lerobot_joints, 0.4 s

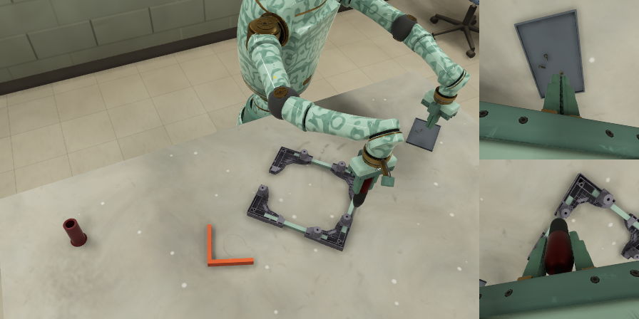R joints 97 47 -67 55 124 -130 -97, 611 -453 188, -2 0 -100, -51 -86 1, 32. L joints 89 1 -75 42 105 -109 -32, 644 58 65, -1 0 -100, 96 -27 -1, 2. Torso joints 234. Base. Camera 774 -1204 1086, -41 51 -75, 78 63 0
{"right_j1.pos": 96.9, "right_j2.pos": 47.3, "right_j3.pos": -67.4, "right_j4.pos": 55.2, "right_j5.pos": 123.7, "right_j6.pos": -130.4, "right_j7.pos": -96.6, "right_grip.pos": 29, "left_j1.pos": 89.2, "left_j2.pos": 0.9, "left_j3.pos": -75.2, "left_j4.pos": 41.5, "left_j5.pos": 105.4, "left_j6.pos": -108.9, "left_j7.pos": -31.5, "left_grip.pos": 1, "t1.pos": 234.3, "forward.pos": 0.0, "left.pos": 0.0, "turn_left.pos": 0.0}

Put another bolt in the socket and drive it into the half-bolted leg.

{"right_j1.pos": 97.2, "right_j2.pos": 46.7, "right_j3.pos": -67.3, "right_j4.pos": 53.9, "right_j5.pos": 123.3, "right_j6.pos": -130.4, "right_j7.pos": -97.3, "right_grip.pos": 0, "left_j1.pos": 89.1, "left_j2.pos": 1.0, "left_j3.pos": -75.2, "left_j4.pos": 41.7, "left_j5.pos": 105.4, "left_j6.pos": -108.9, "left_j7.pos": -31.4, "left_grip.pos": 0, "t1.pos": 234.4, "forward.pos": 0.0, "left.pos": 0.0, "turn_left.pos": 0.0}
